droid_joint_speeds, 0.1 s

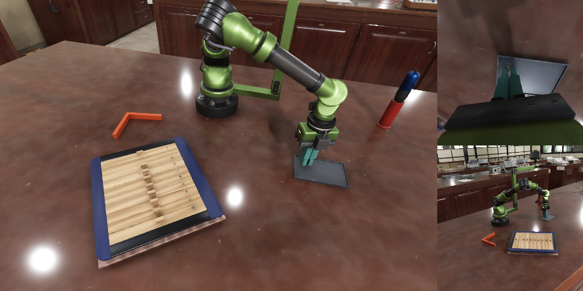R joints -10 56 66 105 -80 73 58, 234 348 26, 0 -1 -100, -37 93 -1, 6. Camera 785 231 508, -72 -20 -66, -29 96 2

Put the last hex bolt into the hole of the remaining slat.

[-0.02, 0.01, -0.07, 0.00, 0.02, -0.07, 0.43, 1.00]
